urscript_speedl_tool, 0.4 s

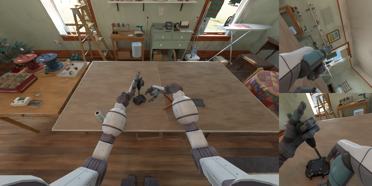R 77 667 515, -67 67 -31, -31 13 94, 46, tips 22 12 152, 22 103 153, 8 55 93. L 62 533 566, 97 -21 12, 14 6 -99, 0, tips 87 -116 98, 31 -54 99, 7 -47 88. Base. Head 0 50. Camera 1492, 0 77 64, 100 0 0

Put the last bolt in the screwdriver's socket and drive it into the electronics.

speedl(in_tool([0.000, 0.000, 0.000, 0.00, 0.00, 0.00]), a=5) # right
rq_move(156) # right
set_thumb([0.000, 0.000, 0.000]) # right
set_index([0.000, 0.000, 0.000]) # right
set_middle([0.000, 0.000, 0.000]) # right
speedl(in_tool([-0.004, 0.001, -0.003, 0.00, -0.01, -0.01]), a=5) # left
rq_move(255) # left
set_thumb([0.000, 0.000, 0.000]) # left
set_index([-0.001, 0.002, -0.002]) # left
set_middle([0.000, 0.000, 0.000]) # left
set_base([0.000, 0.000, 0.000])
set_head([0.00, 0.00])
